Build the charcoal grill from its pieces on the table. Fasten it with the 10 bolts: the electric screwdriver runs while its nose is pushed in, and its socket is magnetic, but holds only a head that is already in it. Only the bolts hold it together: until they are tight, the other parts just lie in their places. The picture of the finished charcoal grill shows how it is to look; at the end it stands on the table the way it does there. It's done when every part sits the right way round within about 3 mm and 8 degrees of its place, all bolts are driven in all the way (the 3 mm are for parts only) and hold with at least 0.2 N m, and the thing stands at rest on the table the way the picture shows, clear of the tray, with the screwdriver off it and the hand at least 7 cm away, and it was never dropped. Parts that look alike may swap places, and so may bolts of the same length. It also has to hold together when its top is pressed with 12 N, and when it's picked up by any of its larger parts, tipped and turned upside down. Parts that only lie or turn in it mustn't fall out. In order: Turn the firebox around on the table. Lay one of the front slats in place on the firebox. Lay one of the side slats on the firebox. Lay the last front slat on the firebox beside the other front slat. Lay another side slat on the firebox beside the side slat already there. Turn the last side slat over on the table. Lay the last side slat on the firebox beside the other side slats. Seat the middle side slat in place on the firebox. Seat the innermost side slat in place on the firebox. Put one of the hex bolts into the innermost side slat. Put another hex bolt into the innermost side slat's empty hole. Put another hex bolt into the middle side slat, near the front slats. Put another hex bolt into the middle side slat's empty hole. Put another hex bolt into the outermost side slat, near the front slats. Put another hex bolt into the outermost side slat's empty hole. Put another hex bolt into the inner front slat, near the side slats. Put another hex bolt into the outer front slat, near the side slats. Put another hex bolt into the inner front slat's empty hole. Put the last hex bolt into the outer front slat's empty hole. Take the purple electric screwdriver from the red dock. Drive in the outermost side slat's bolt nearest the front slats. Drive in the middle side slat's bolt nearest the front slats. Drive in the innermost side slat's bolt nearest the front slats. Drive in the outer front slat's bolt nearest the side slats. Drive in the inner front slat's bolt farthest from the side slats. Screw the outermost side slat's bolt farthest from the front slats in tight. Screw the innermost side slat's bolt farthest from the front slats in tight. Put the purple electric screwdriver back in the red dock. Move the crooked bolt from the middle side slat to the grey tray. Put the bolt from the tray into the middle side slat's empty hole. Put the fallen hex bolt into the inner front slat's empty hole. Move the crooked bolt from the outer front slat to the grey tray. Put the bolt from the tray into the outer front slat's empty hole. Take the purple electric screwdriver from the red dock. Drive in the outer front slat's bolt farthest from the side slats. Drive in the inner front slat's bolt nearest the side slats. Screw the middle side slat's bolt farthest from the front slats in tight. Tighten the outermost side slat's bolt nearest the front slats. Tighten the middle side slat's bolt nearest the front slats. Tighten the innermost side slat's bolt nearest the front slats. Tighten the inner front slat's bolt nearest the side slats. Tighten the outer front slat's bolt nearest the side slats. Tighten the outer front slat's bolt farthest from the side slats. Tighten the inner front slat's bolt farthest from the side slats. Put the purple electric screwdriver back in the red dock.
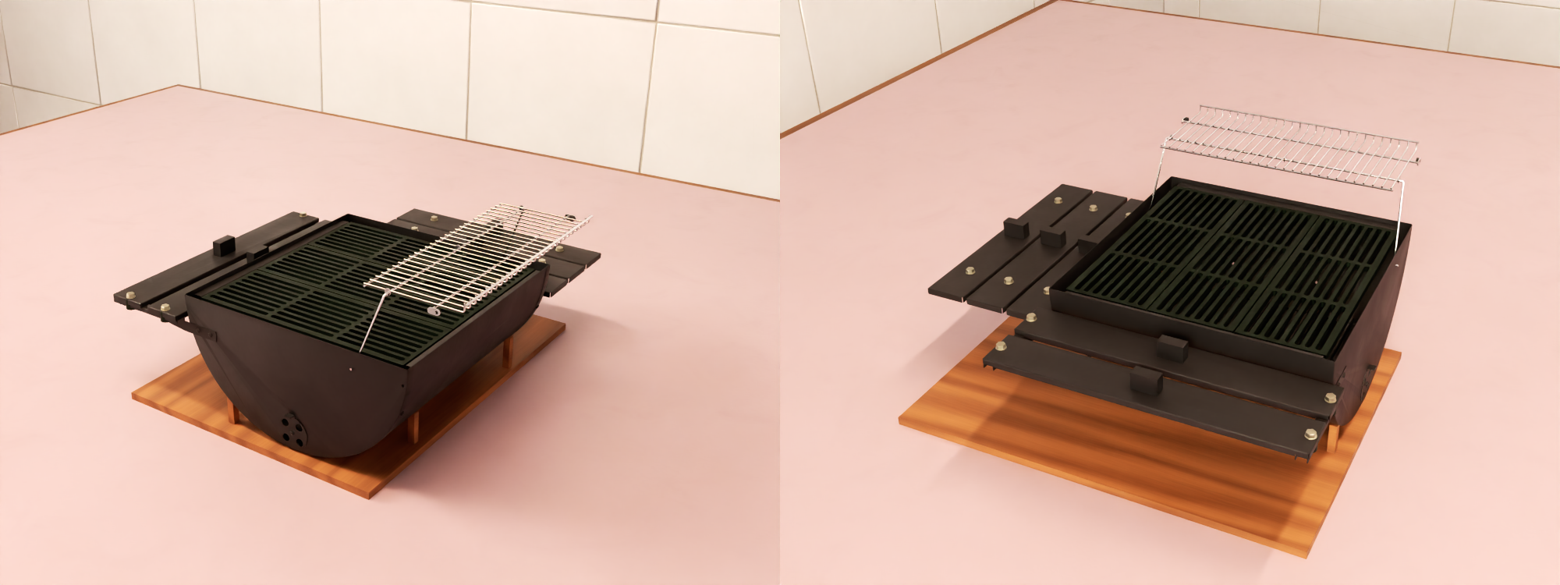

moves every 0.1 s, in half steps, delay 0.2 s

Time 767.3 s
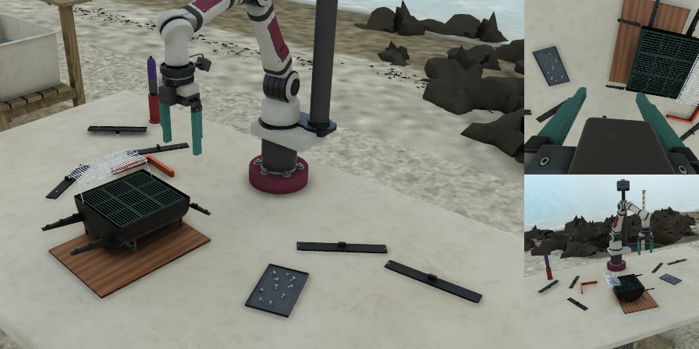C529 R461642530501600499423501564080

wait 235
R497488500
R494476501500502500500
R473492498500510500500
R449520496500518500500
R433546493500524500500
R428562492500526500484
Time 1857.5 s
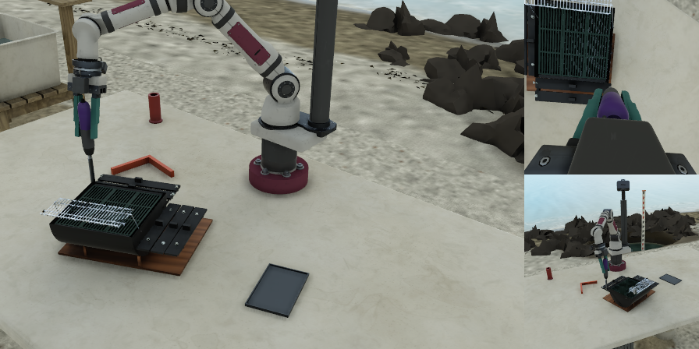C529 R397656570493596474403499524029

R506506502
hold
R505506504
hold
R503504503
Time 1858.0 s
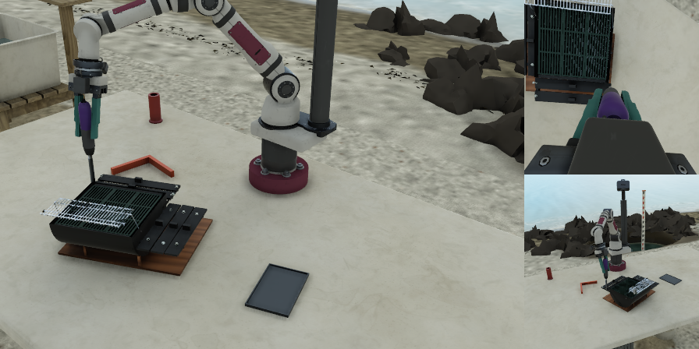C529 R398656570492596474403499524029

R504502501
hold
hold
R502504501
hold
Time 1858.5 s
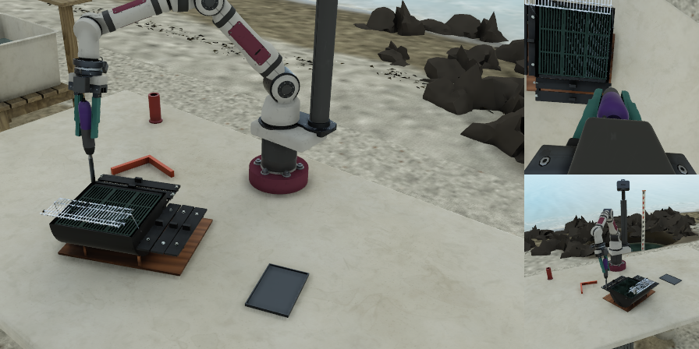C529 R398655570493596474403499524029

hold
hold
hold
hold
hold
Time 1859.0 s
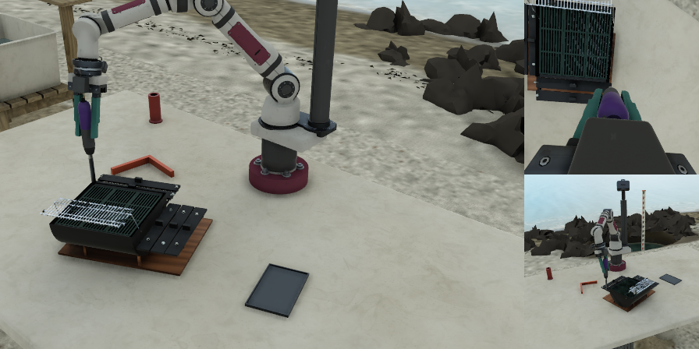C529 R398655570493596475403500524029

hold
hold
hold
hold
R502506501
R500508500
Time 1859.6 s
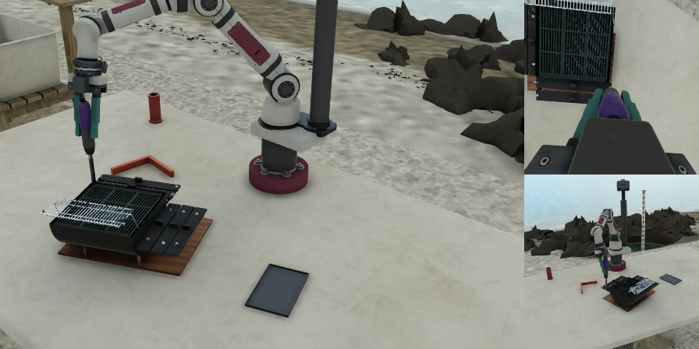C529 R398655570493596475403500524029

hold
R502506501
R503506503
hold
hold
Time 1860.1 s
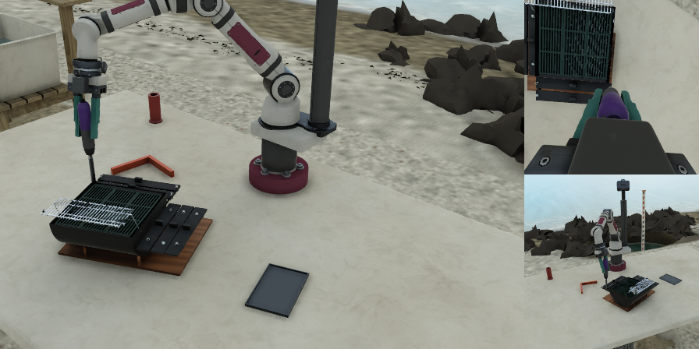C529 R398656570493596474403500524029

R504506501
hold
R506504502
hold
hold
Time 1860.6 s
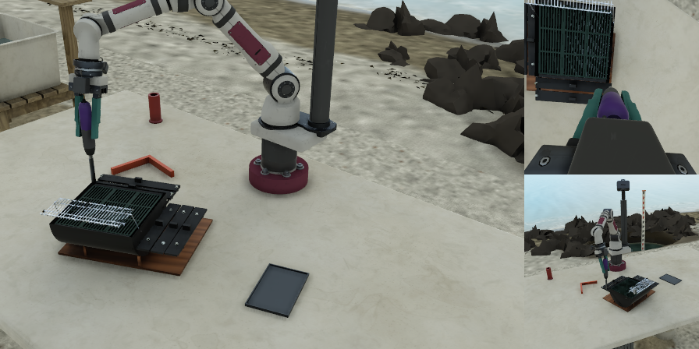C529 R398656570493596474403499524029

R505506504
hold
R506506502
hold
hold
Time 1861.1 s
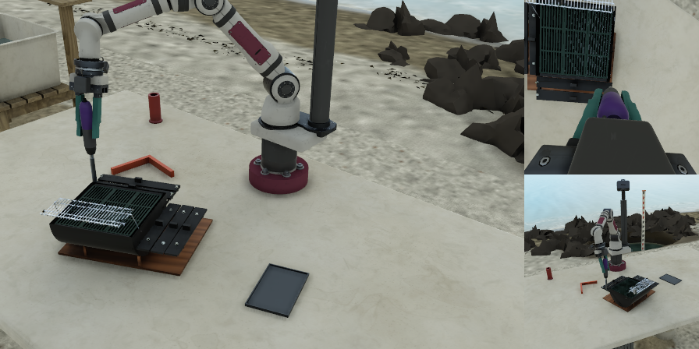C529 R398656570493596474403499524029

hold
hold
hold
R502504501
R500502500
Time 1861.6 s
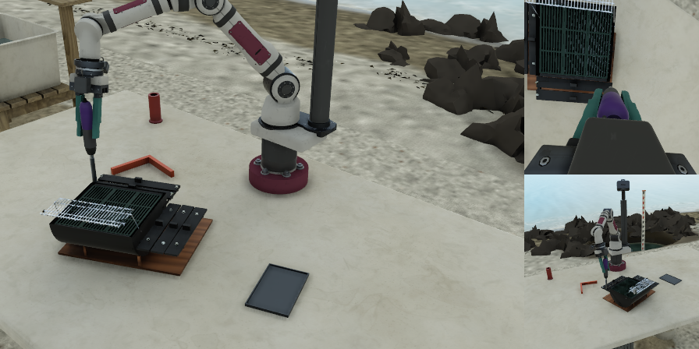C529 R398656570493596474403499524029

R498502499
hold
hold
hold
hold
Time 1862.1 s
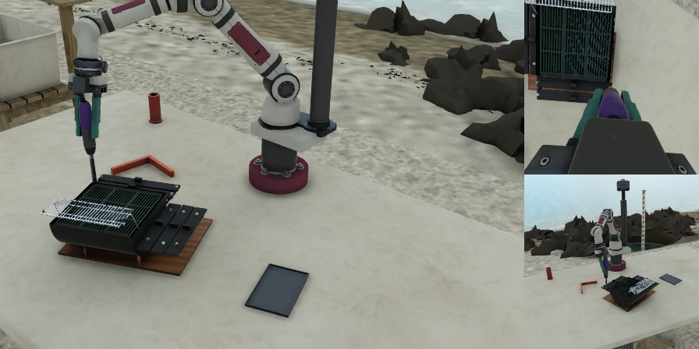C529 R398655570494597475403500524029

hold
hold
hold
hold
hold
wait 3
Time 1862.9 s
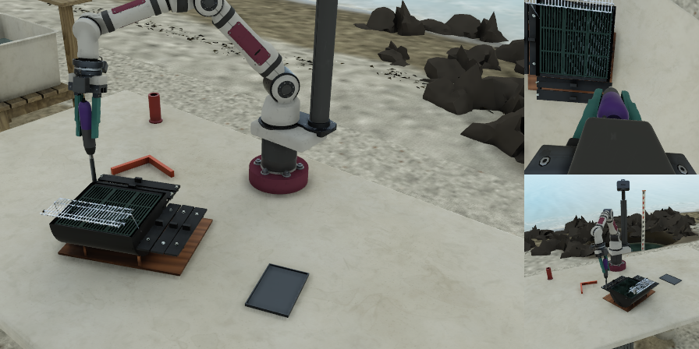C529 R398655570494597475403500524029

hold
R500506500
R500508500
R500510500
hold
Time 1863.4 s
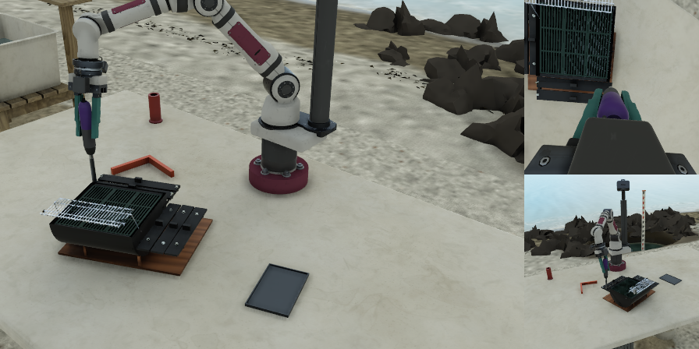C529 R398656570494597475403500524029

hold
hold
hold
hold
hold
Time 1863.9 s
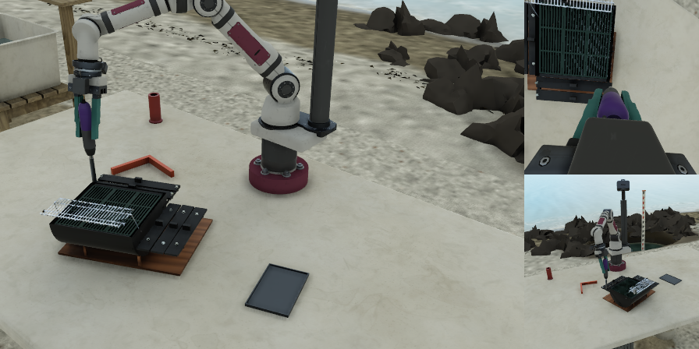C529 R398656570494597475403500524029

hold
hold
hold
hold
R500504500
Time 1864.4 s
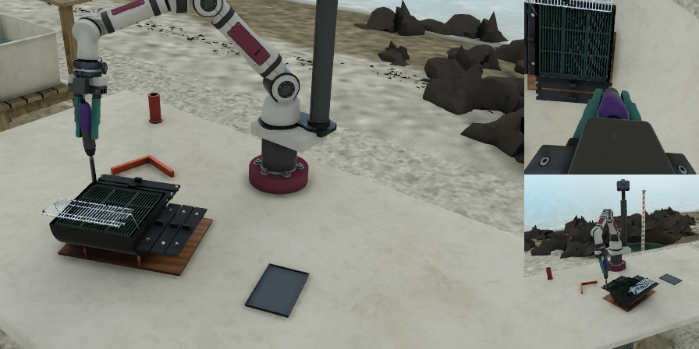C529 R398656570494597475403500524029

R500500500
hold
hold
hold
hold
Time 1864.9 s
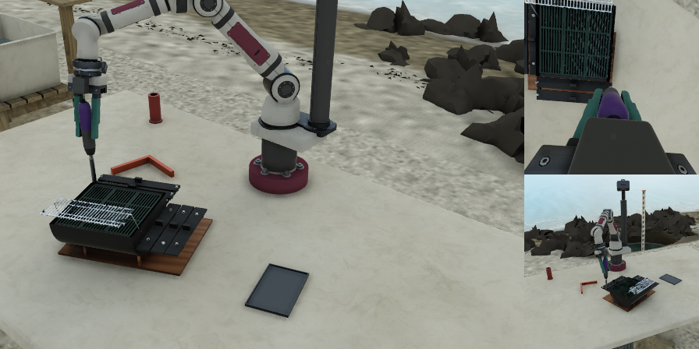C529 R398656570494597475403500524029

hold
hold
hold
hold
hold
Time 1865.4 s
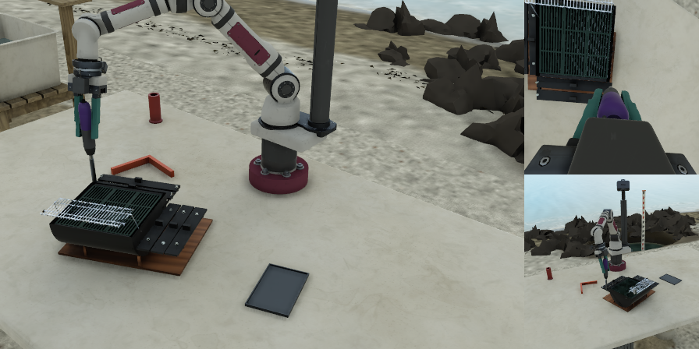C529 R398656570494597475403500524029

hold
hold
hold
hold
hold
hold
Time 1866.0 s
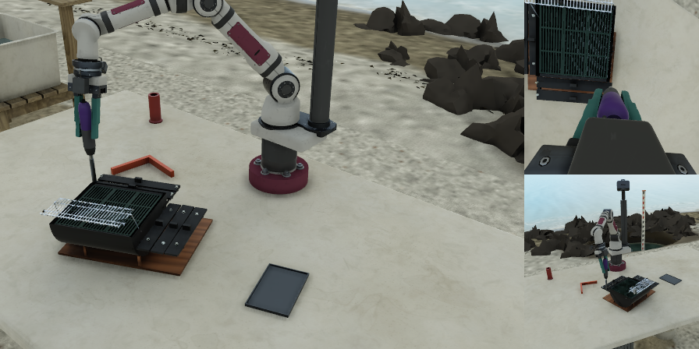C529 R398656570494597475403500524029

hold
hold
hold
hold
hold
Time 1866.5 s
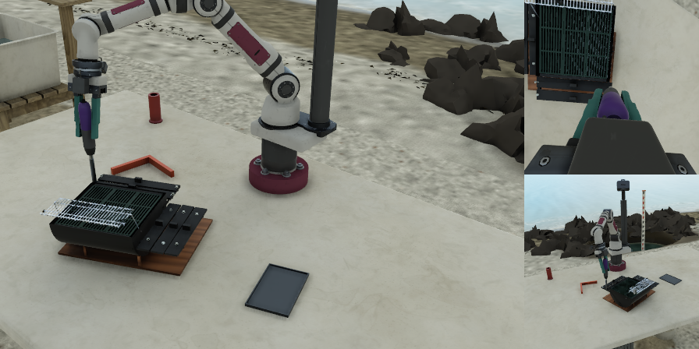C529 R398656570494597475403500524029

hold
hold
hold
hold
hold
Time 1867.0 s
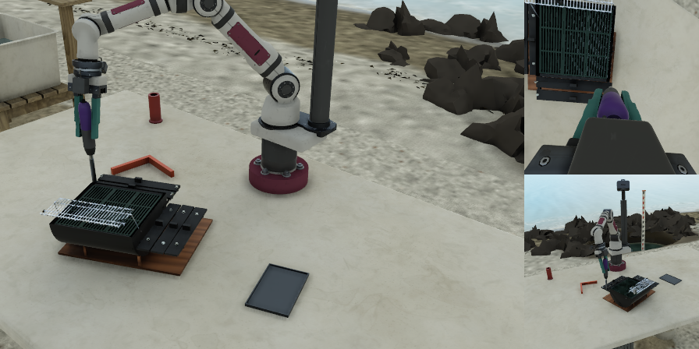C529 R398656570494597475403500524029

hold
hold
hold
hold
hold
hold
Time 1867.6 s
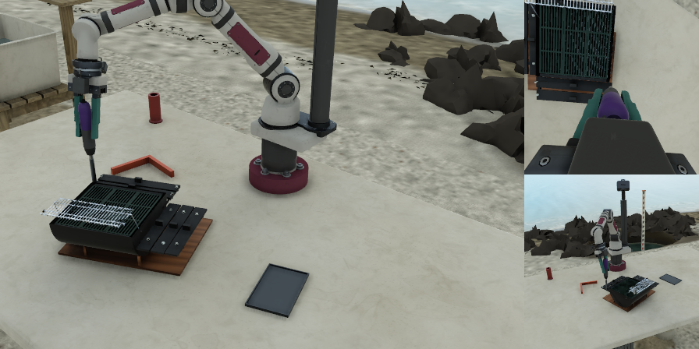C529 R398656570494597475403500524029

hold
hold
hold
hold
hold
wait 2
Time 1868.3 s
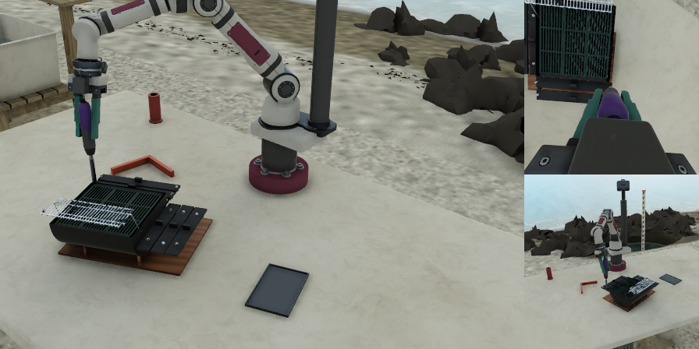C529 R398656570494597475403500524029

hold
hold
hold
hold
hold
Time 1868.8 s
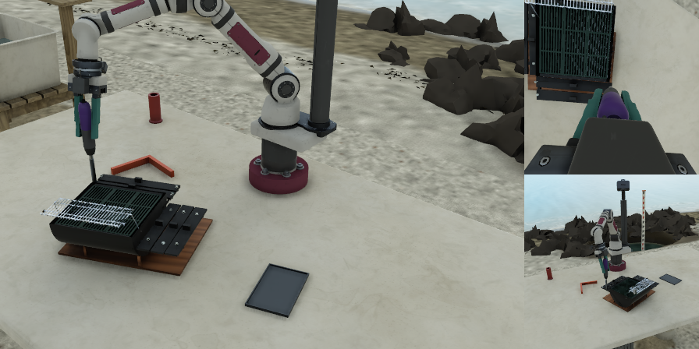C529 R398656570494597475403500524029

hold
hold
hold
hold
hold
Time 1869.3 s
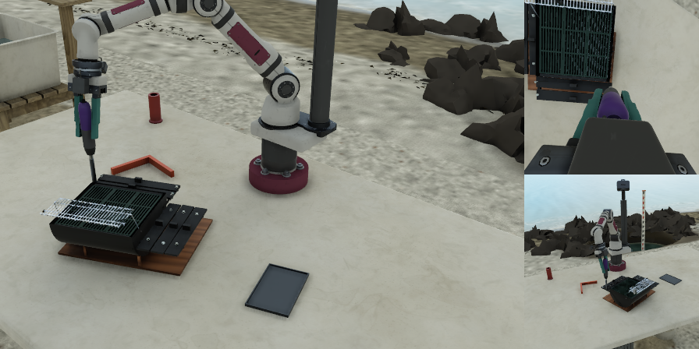C529 R398656570494597475403500524029

R502498501
R502488501
R502472501
R500452503
R499444510
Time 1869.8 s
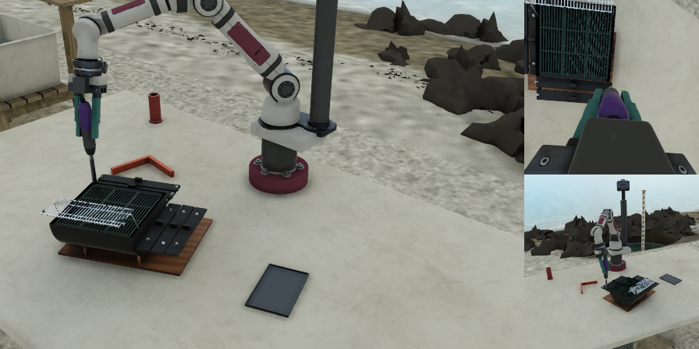C529 R398655570494597475403500524029

R504452529
R510466542498500499500
R509484539
R505498525
R503502513
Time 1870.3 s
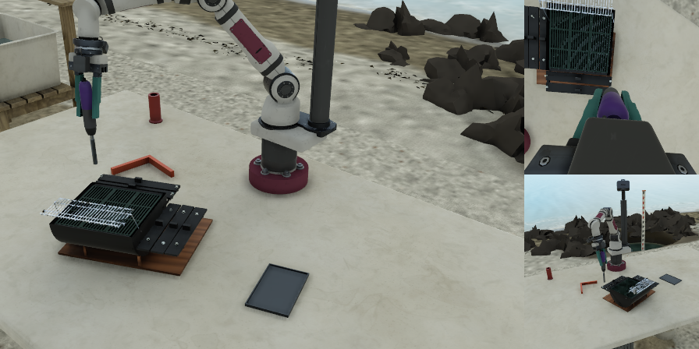C529 R399643577494596474403501524029

hold
hold
hold
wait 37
R500502500
R500506500501500498500
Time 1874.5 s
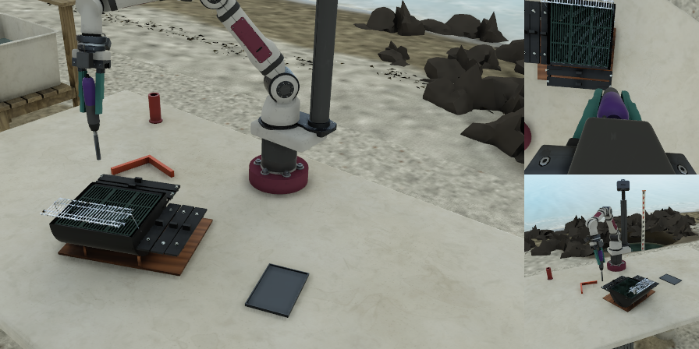C529 R400644579495597475403501524029

R500508497
R499508494
R499516494
R500526497
R501530498
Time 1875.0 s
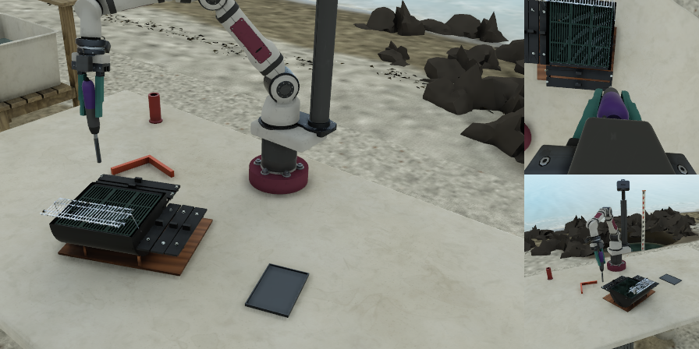C529 R400647578495597475403502524029

R500526500
R500520500
R500516500
R502510501
hold
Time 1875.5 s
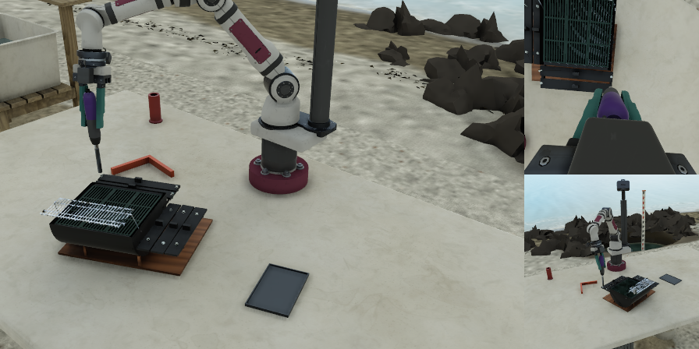C529 R400653578495597475403502524029

R500500500
hold
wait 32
R500500500
R500502500
R500504500
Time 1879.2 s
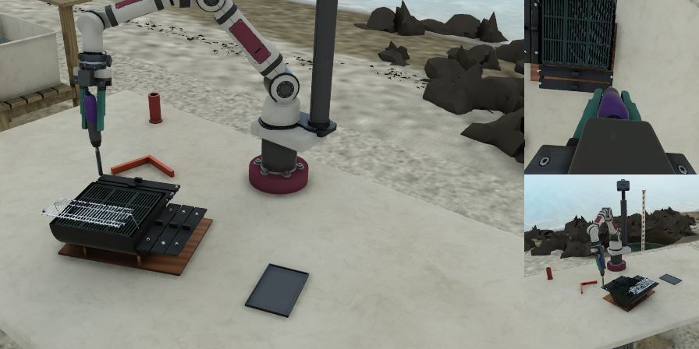C529 R400654578495597475403502524029

R502502501
hold
R503500503
R503500503
R503500503
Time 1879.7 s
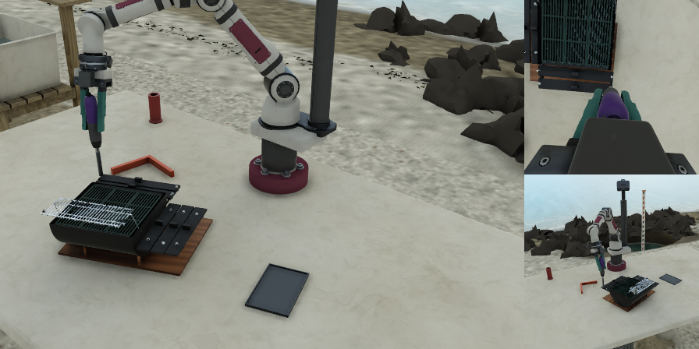C529 R400655578495597475403501524029

R503500503
hold
hold
hold
hold
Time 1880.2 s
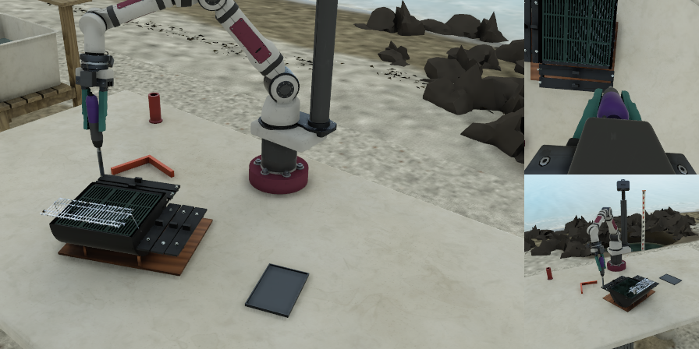C529 R401655578495597475403501524029

hold
hold
hold
hold
hold
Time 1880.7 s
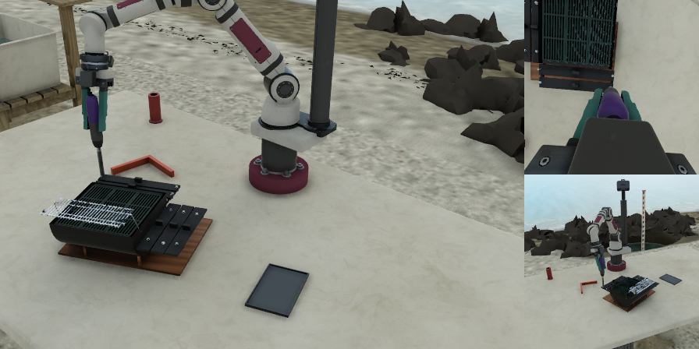C529 R401655578495597475403501524029

hold
hold
hold
hold
hold
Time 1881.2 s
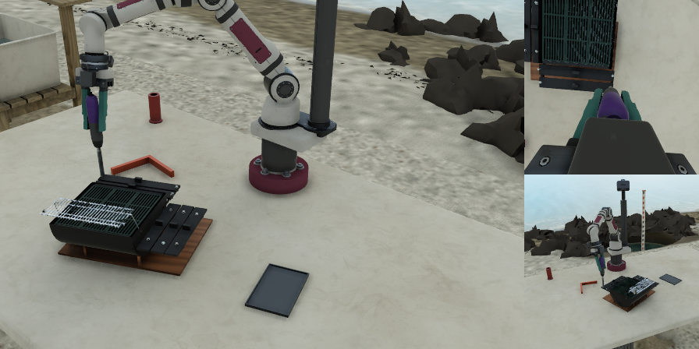C529 R401655578495597475403501524029

hold
hold
R499500502
hold
hold
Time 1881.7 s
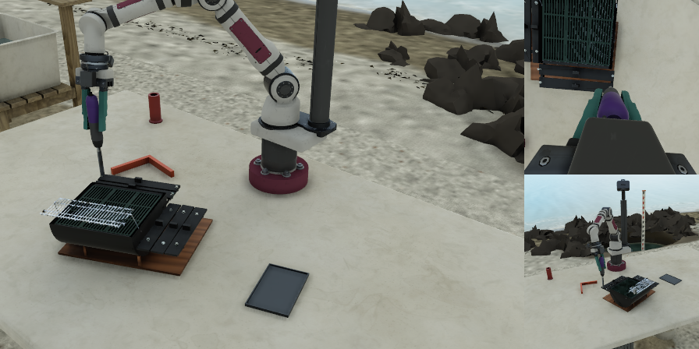C529 R400655579495597475403502524029

R500498500
hold
R500496500
R500494500
R500492500
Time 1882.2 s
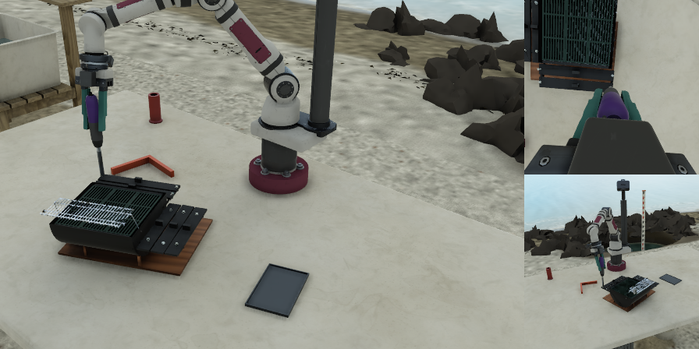C529 R400655579495597475403502524029

hold
hold
hold
hold
hold
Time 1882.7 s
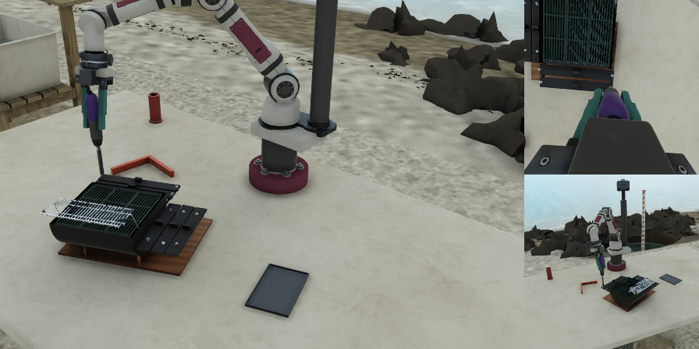C529 R400654579495597475403502524029

hold
hold
R500494500
R500484500
R500472500
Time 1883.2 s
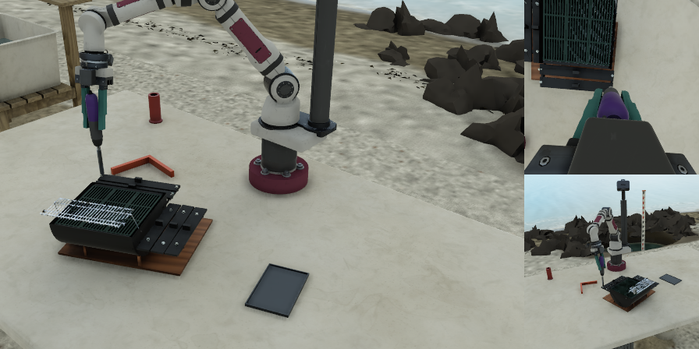C529 R400654579495597475403502524029

R497460500
R497456500
R496466502499500502500
R496478502
R497490503
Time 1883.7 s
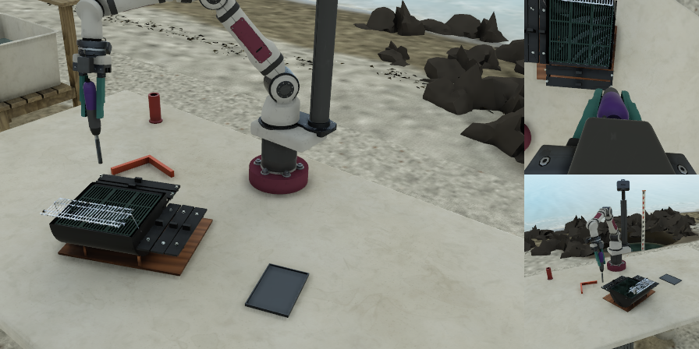C529 R400645579495597475403501524029

hold
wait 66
R501498498
R509498489
R519498477
R533498457
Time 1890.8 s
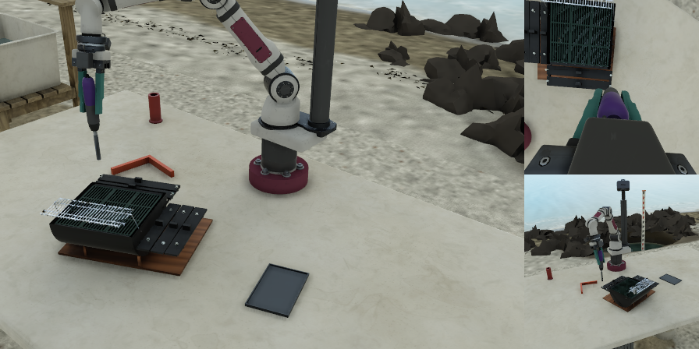C529 R400644579495597475403501525029

R547498440
R559498429
R563498425
R564498420
R564496420
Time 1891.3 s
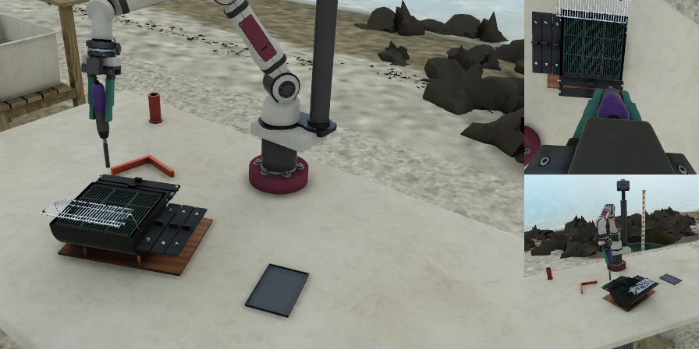C529 R411644565494597475403500525029

R565496422
R565498422
R564498420
R564496420
R564496420
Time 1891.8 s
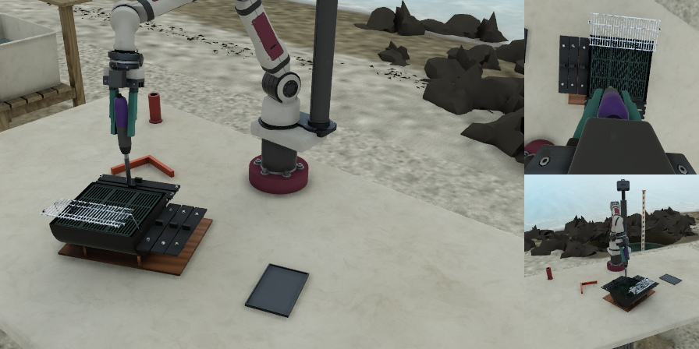C529 R429644544494597475403500525029

R564498420
R565498419
R564498420
R561500423
R559504429
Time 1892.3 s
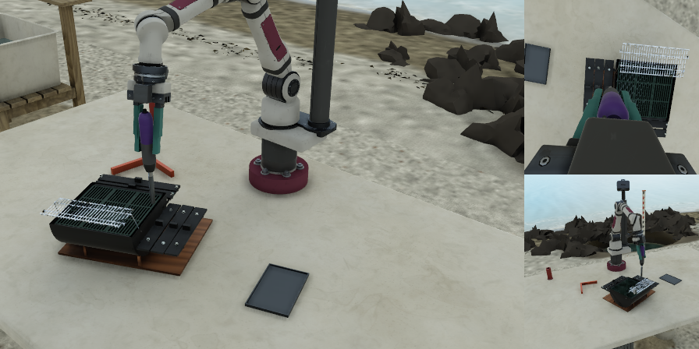C529 R446643523494597476403500525029

R543512448
R524516471
R510512488
hold
hold
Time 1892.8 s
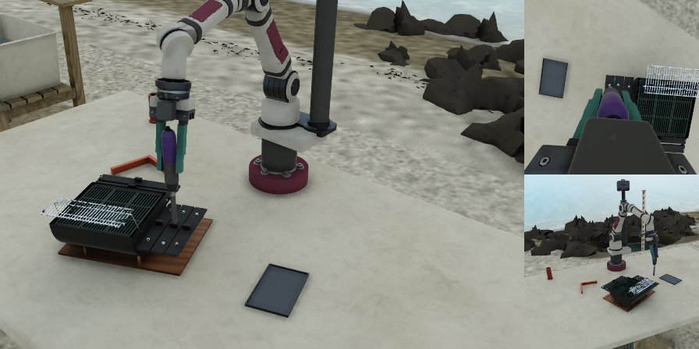C529 R457646509495597475403501524029

hold
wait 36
R500506500
R500514500497500500500
R499522502
R499526504
